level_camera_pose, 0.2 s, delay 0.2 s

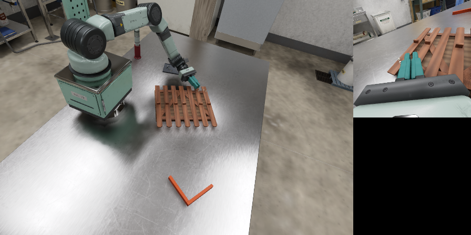R 207 721 884, 59 20 -78, -80 0 -60, 6. Camera 773, 9 75 65, 99 -12 0
R552680471559520422420500440006

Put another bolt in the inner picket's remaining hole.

R552681471559520422420500440000
